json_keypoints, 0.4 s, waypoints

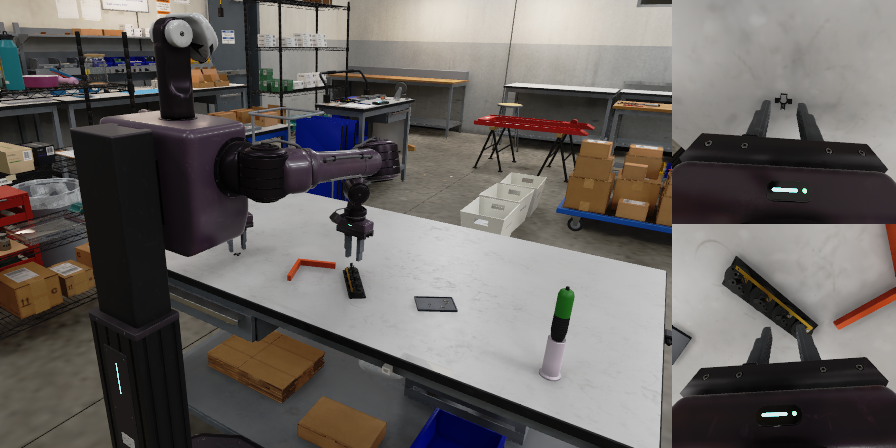R 560 -155 90, -1 0 -100, 13 99 0, 33. L 495 284 30, 0 0 -100, 91 -41 0, 36. Base. Camera -655 -864 719, 79 51 -35, 55 -84 2
{"right": {"points": [561.0, -155.1, 210.4, 556.5, -181.3, 90.4, 563.6, -128.7, 90.4]}, "left": {"points": [494.6, 283.8, 150.2, 520.1, 272.4, 30.3, 469.2, 295.2, 30.2]}, "base": [0.0, 0.0, 0.000]}

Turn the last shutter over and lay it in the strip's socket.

{"left": {"points": [494.0, 284.5, 129.2, 519.7, 273.2, 9.3, 468.7, 295.9, 9.2]}, "base": [0.0, 0.1, 0.000]}
